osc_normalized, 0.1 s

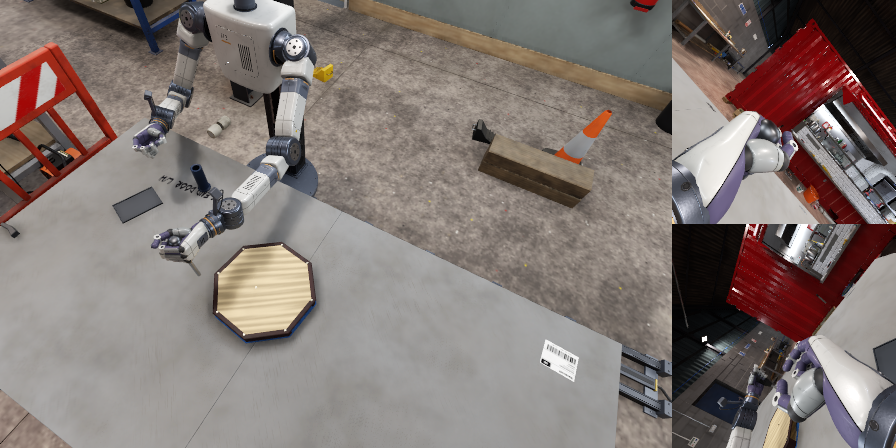R 581 -9 239, 32 93 20, 94 -33 3, 5, tips 18 32 107, 18 62 108, 6 44 74, -10 40 66, -21 39 60. L 861 264 272, 64 -76 8, -75 -65 -15, 0, tips 36 -63 103, 20 -36 70, 6 -34 70, -9 -31 65, -22 -29 64. Base. Camera 1025 839 1048, -50 -22 -84, -47 88 5

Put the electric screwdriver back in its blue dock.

[0.000, 0.000, 0.000, 0.000, 0.000, 0.000, 0.89, 0.000, 0.000, 0.000, 0.000, 0.000, 0.000, 0.000, 0.000, 0.000, 0.000, 0.000, 0.000, 0.000, 0.000, 0.000, 0.000, 0.000, 0.000, 0.000, 0.000, 0.000, 1.00, 0.000, 0.000, 0.000, 0.000, 0.000, 0.000, 0.000, 0.000, 0.000, 0.000, 0.000, 0.000, 0.000, 0.000, 0.000, 0.000, 0.007, -0.001]
